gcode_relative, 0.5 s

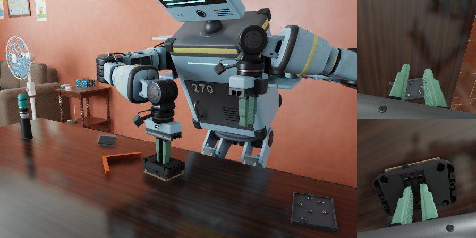R 486 29 49, 0 0 -100, -16 -99 0, 14. L 449 281 197, 0 0 -100, -99 16 0, 24. Base. Camera 1237 604 414, -80 -55 -25, -57 82 -1

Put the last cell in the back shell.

T1 G91 G1 X0.0 Y-0.4 Z7.1 A0.0 B0.0 C0.0 S14.1
